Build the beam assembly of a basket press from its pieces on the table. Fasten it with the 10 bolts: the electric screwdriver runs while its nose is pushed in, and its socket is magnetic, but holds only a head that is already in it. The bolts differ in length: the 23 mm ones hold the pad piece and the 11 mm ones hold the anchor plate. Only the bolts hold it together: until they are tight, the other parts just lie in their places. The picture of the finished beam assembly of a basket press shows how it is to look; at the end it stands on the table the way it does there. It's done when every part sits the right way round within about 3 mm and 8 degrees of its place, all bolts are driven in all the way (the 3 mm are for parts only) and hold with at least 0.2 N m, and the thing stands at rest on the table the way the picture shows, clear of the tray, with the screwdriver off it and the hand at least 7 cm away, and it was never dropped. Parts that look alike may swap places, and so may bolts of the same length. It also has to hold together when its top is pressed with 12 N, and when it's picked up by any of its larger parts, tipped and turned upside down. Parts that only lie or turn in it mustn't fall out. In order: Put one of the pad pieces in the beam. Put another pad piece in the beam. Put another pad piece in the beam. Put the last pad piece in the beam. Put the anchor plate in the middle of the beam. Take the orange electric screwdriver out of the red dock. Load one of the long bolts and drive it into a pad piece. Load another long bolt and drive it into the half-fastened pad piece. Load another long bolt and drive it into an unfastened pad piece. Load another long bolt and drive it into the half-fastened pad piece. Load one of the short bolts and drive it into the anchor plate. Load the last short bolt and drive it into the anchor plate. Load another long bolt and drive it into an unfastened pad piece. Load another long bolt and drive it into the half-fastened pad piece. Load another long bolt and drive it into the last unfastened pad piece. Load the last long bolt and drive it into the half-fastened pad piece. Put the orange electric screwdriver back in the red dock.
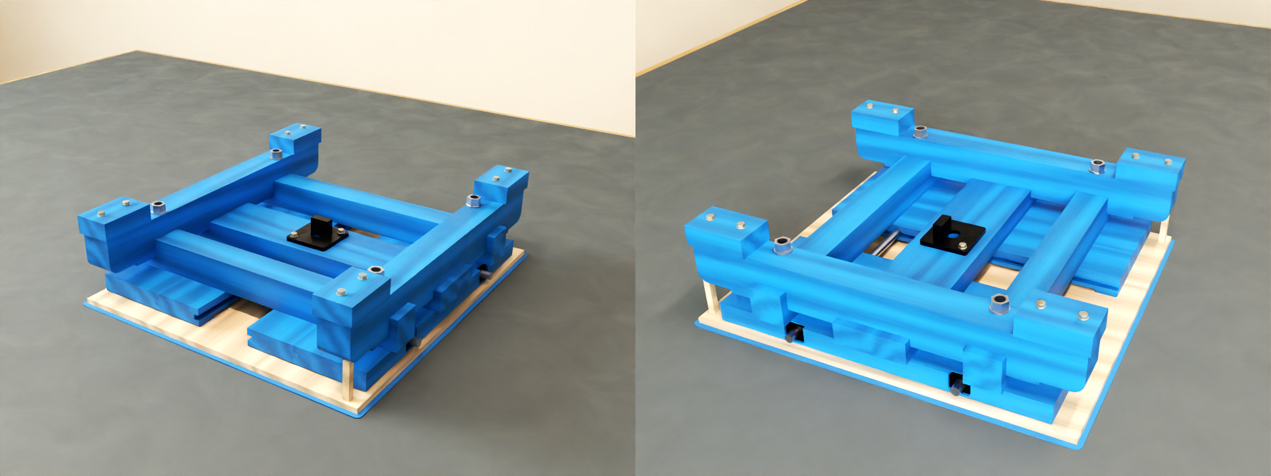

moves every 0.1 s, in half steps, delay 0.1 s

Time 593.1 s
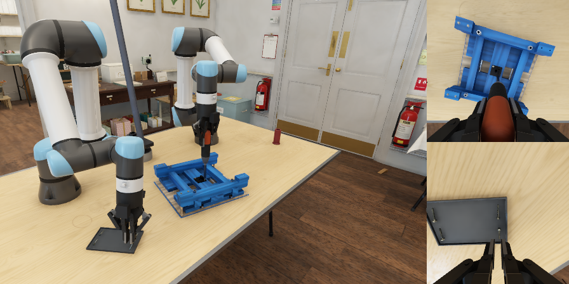C523 R442652408496598482599501487010 L497606494501600499568500573036

hold
hold
hold
hold
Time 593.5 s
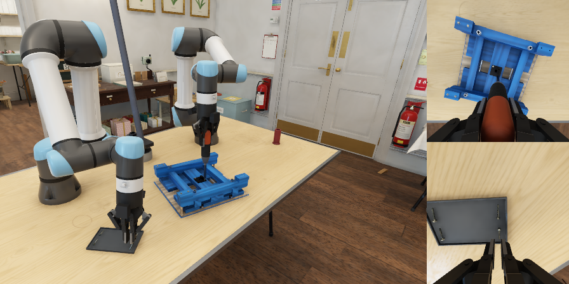C523 R442652408496598482599501487010 L497606494501600499568500573036

L499512503
hold
L499508503
L501502504
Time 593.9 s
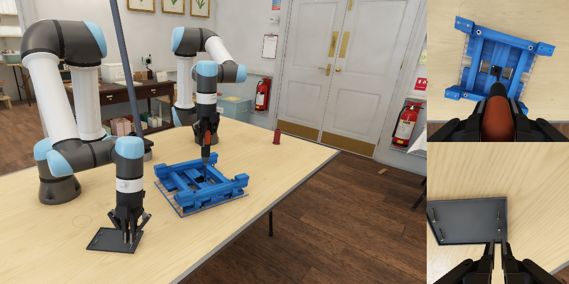C523 R442652408496598482599501487010 L497606494501600499568500573036

L501496504
L501490504
L499488503
L501488502
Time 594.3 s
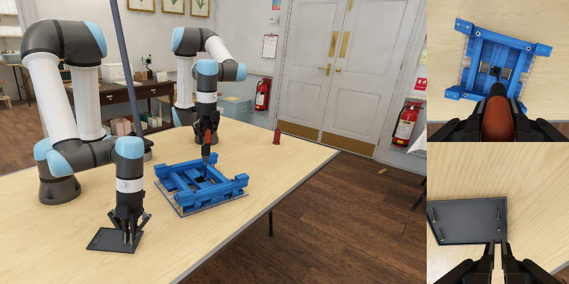C523 R442652408496598482599501487010 L497604495501600499568500573036

L500492500
hold
hold
hold
hold
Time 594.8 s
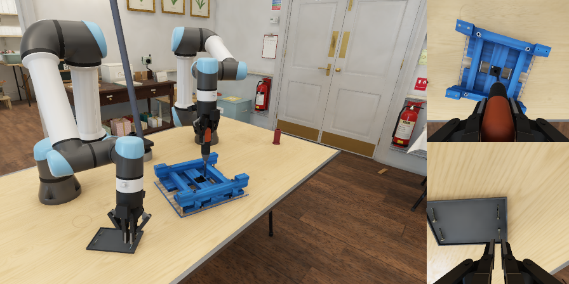C523 R442652408496598482599501487010 L497604495501600499568500573036

hold
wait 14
L501500502
L503502501
L503504501
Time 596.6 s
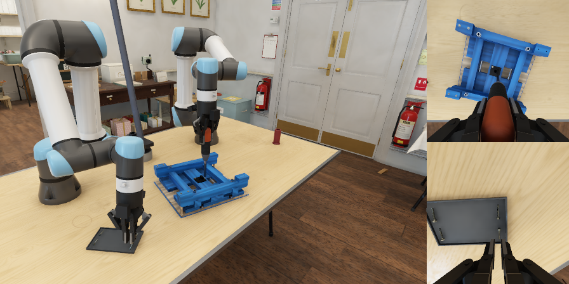C523 R442652408496598482599501487010 L497604495501600499568500573036

L500508500
L500510500
L500514500
L500516500
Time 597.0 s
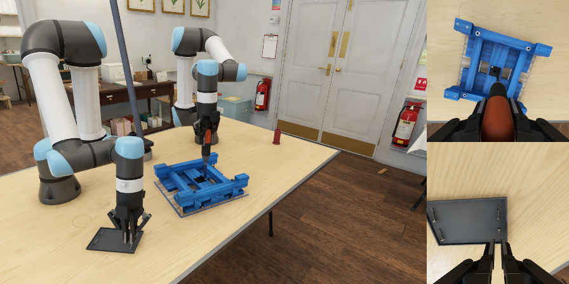C523 R442652408496598482599501487010 L497606495501600499568500573036

L498514501
L499510503
L501506502
L502510499
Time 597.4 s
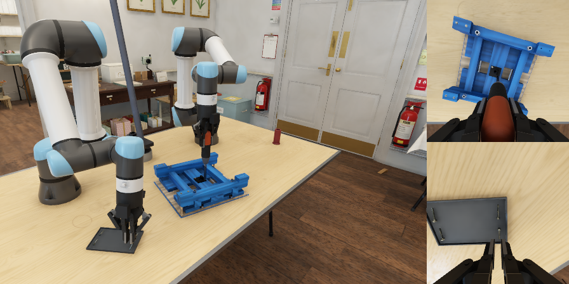C523 R442652408496598482599501487010 L497607495501600499568500573036

hold
L503508501
hold
L501508504
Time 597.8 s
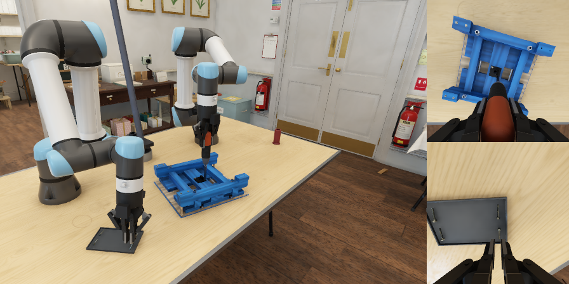C523 R442652408496598482599501487010 L497608495500600499568500573036

L498508505
hold
L496508501
L498510501
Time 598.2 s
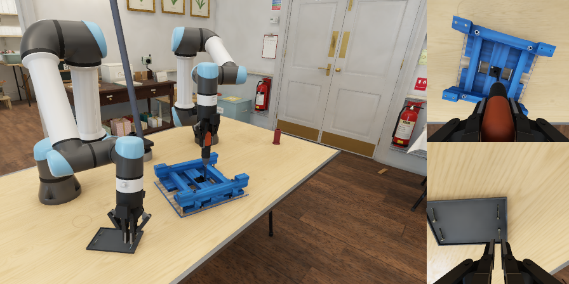C523 R442652408496598482599501487010 L497608495501600498568501573036

L497510499
L500510500501500502500
L502510499
hold
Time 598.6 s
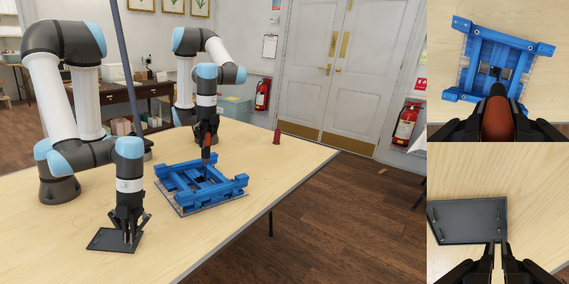C523 R442652408496598482599501487010 L497608495501600499568500573036

L501510502
hold
L499508503
hold
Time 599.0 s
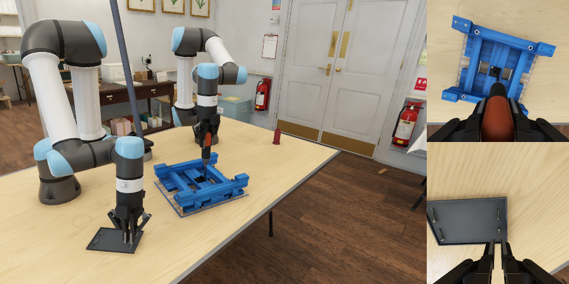C523 R442652408496598482599501487010 L497608495501600499568500573036

hold
hold
L500508500
L500510500
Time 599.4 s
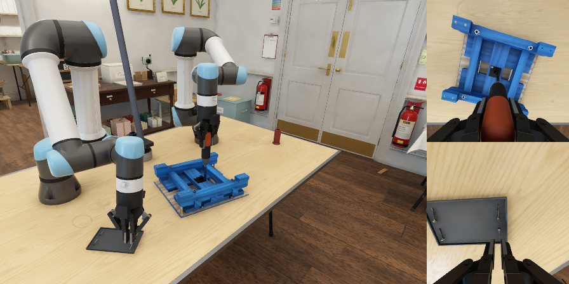C523 R442652408496598482599501487010 L497608495501600499568500573036

hold
hold
hold
L499508503
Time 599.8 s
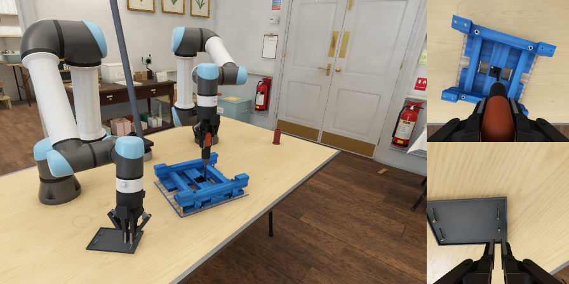C523 R442652408496598482599501487010 L497609495501600499568500573036

hold
hold
L500508500
L500510500
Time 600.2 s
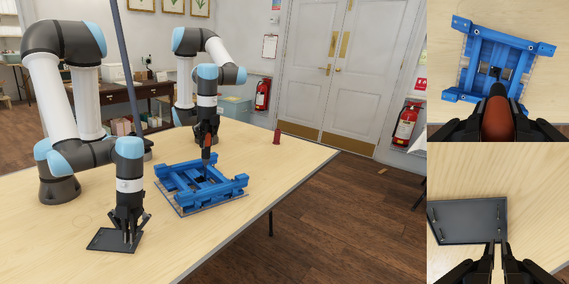C523 R442652408496598482599501487010 L497609495501600499568500573036

hold
hold
hold
hold
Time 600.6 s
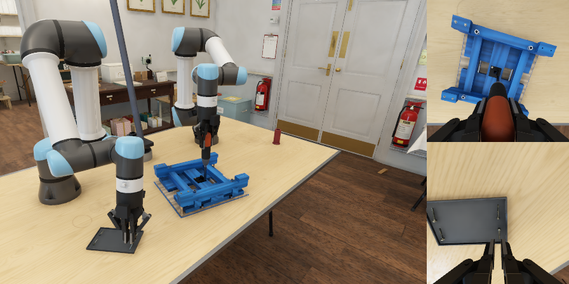C523 R442652408496598482599501487010 L497609495501600499568500573036

hold
hold
hold
hold
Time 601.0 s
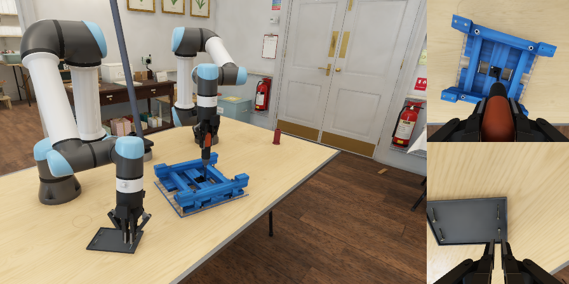C523 R442652408496598482599501487010 L497609495501600499568500573036

hold
hold
hold
hold
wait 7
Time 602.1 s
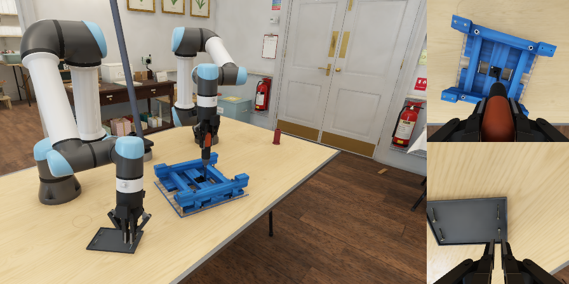C523 R442652408496598482599501487010 L497609495501600499568500573036

hold
hold
hold
hold
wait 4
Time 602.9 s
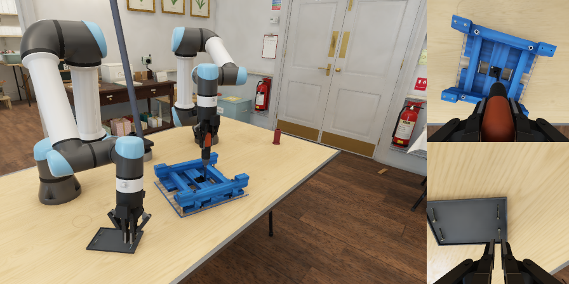C523 R442652408496598482599501487010 L497609495501600499568500573036

hold
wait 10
R501506502 L499510503
R501512502500498500500
R501514502
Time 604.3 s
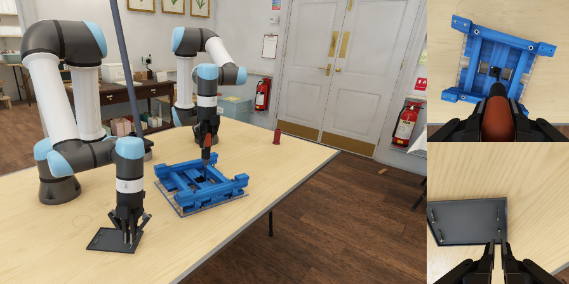C523 R442653409497598482599501487010 L497609495501600499568500573036

R501514504
R501512504
R500510500
R499508498
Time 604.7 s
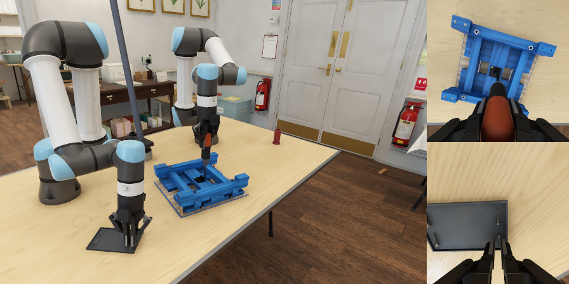C523 R443655409497598482599501488010 L497609495501600499568500573036

hold
R498504501
R496504501
R494504502500496500500
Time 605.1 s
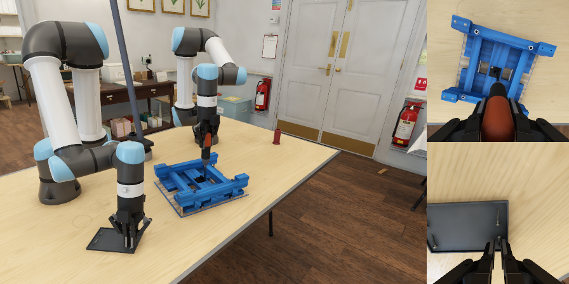C523 R442656409497598482599501488010 L497609495501600499568500573036

R494502500499492498500
R494500500500488500500
R494500500500484500500
R496500499500484500500
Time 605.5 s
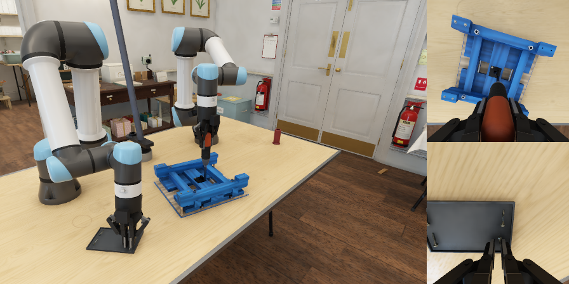C523 R441656409499598482600501496010 L497609495501600499568500573036

R496500499500486500500
R499500498504488501500
R503502497511492500500
R503502497520494502500
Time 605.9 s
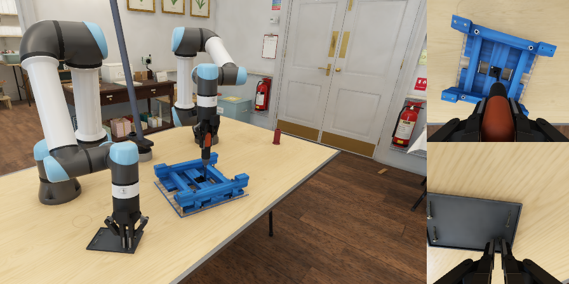C523 R441657409500599486600501505010 L497609495501600499568500573036

R502502499528492501500
R499502498522494501500
R499504498
R500504500
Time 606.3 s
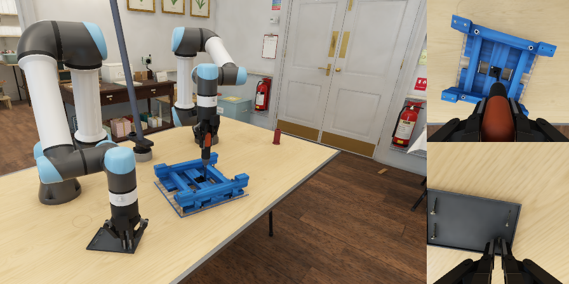C523 R441657409499600500600501509010 L497609495501600499568500573036

hold
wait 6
R500502500500500500503
R500502500500500500503
R500502500500500500497
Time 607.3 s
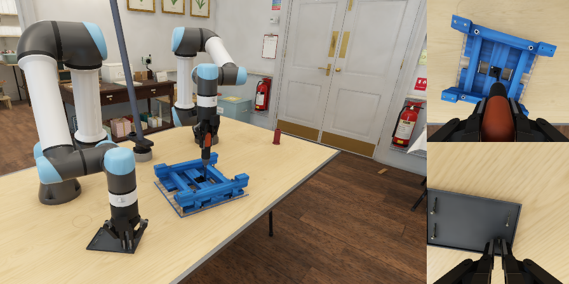C523 R441657408499600500600501509012 L497609495501600499568500573036

hold
hold
R500502500
hold
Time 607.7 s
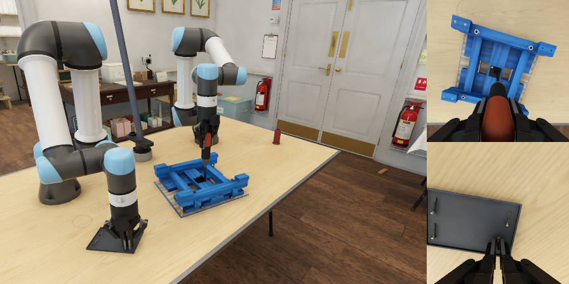C523 R441657409499600500600501509005 L497609495501600499568500573036

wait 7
R500502500500500500495
hold
hold
hold
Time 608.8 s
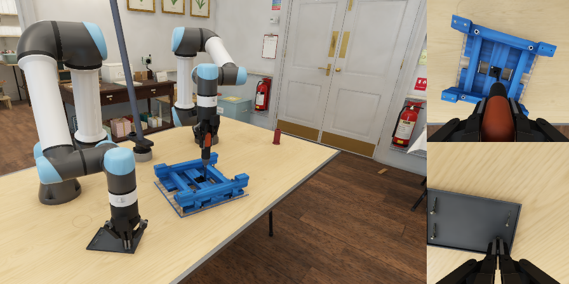C523 R441657408499600500600501509002 L497609495501600499568500573036

hold
hold
hold
hold
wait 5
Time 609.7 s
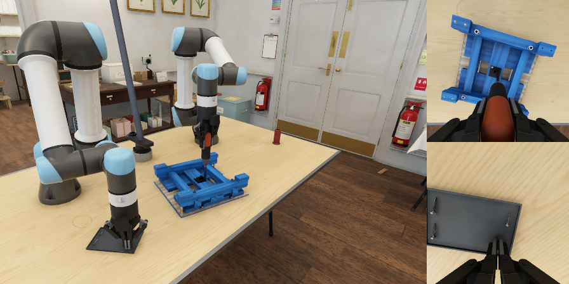C523 R441657408499600500600501509001 L497609495501600499568500573036

hold
hold
hold
hold
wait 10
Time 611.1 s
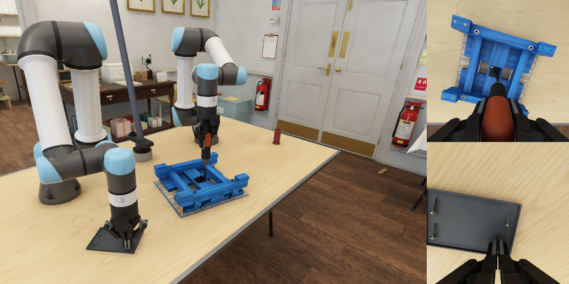C523 R441657408499600500600501509001 L497609495501600499568500573036

hold
hold
hold
hold
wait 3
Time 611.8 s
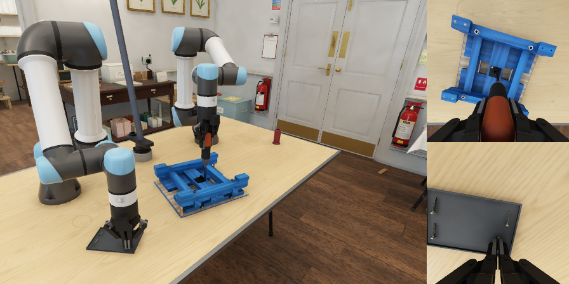C523 R441657408499600500600501509001 L497609495501600499568500573036

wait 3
R501498502 L501506502
R501490502 L501502502
R501478504508504499500 L501494502
R503470509518506496500 L498484501
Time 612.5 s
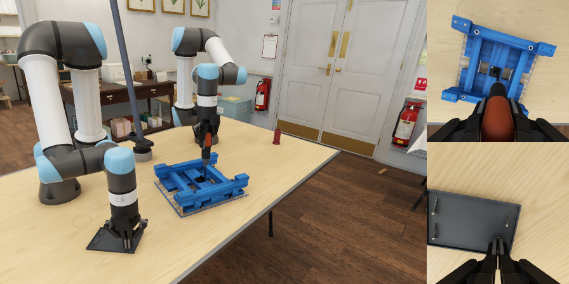C523 R441656409499600501600501509001 L497608495501600499568501573036

R505466521532510493500 L492466496
R508468533542512492500 L485446488
R512472545552516490500 L476436474
R513480555557518488500 L466436463
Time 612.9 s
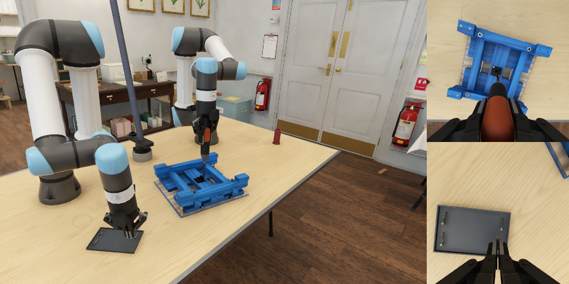C523 R442649415505597524600494500001 L495600493501600499568500573036

R514486559561518487500 L454438455
R514490559561518487500 L445444447
R514492559561520487500 L439450441
R515490560561520487500 L438454437
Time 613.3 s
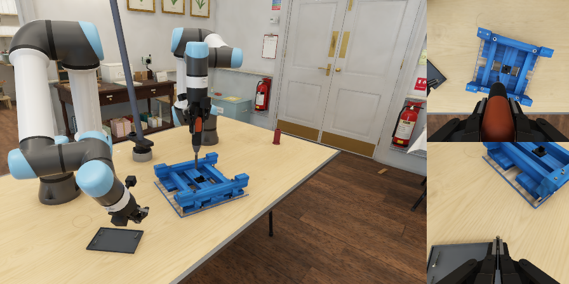C523 R445646428519577561598490483001 L485588483501600499568500573036

R516488558561518487500 L437460435
R516488556561518487500 L435466436
R514482552559518488500 L434472434
R512472545555518487500 L434478434
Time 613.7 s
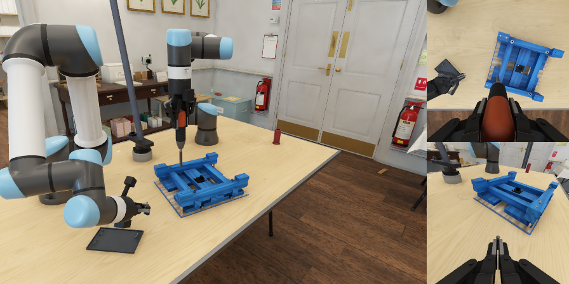C523 R448643440534542584594493465001 L471580469501600499568500573036

R509468533547516490500 L434488434
R506468523537512491500 L435498436
R502474512523506494500 L447516447
R501482504514504497500 L457528456
